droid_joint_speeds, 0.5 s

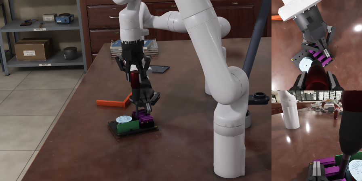R joints -34 88 -61 120 -6 16 116, 335 -10 830, -25 91 -34, 97 26 -1, 0. L joints 28 24 -20 97 6 58 -125, 373 13 968, -2 -7 -100, -97 25 0, 37. Camera 175 1571 1524, 12 -92 -36, -99 -10 -7

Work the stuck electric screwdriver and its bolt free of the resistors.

[0.00, 0.02, 0.00, 0.00, 0.01, 0.00, 0.00, 1.00, -0.03, 0.00, -0.01, -0.01, -0.04, 0.00, 0.04, 0.68]
